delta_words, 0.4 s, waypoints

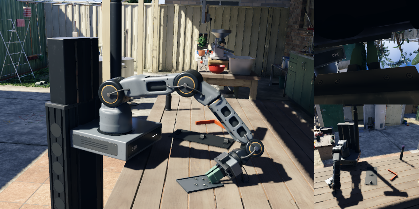R 216 546 1079, -81 54 -24, 28 0 -96, 6. Base. Camera 571, 1 25 97, 100 -3 0

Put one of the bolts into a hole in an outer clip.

R right 2 up 26 away 10 tipaway 2 ccw 2 tipright 3 close 6 B500500500
